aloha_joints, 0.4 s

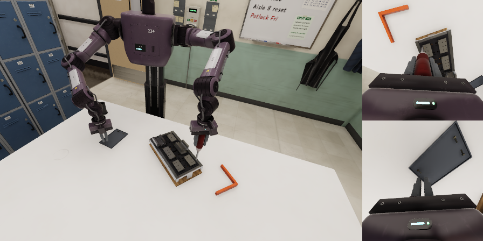R joints 47 35 -69 78 -71 -30 87, 482 -172 44, 3 5 -100, -53 84 3, 7. L joints 102 40 -128 67 -65 20 -47, 583 359 209, 1 0 -100, 25 -97 0, 33. Torso joints 819. Base. Camera 1137 272 753, -79 -2 -61, -9 99 9
[1.780, 0.698, -2.235, 1.168, -1.129, 0.343, -0.824, 0.30, 0.821, 0.614, -1.197, 1.356, -1.244, -0.518, 1.526, 0.07, 0.819, 0.000, 0.000, 0.000]

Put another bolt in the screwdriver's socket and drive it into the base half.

[1.785, 0.700, -2.234, 1.172, -1.133, 0.343, -0.823, 0.21, 0.836, 0.574, -1.190, 1.298, -1.316, -0.553, 1.703, 0.08, 0.818, 0.000, 0.000, 0.000]
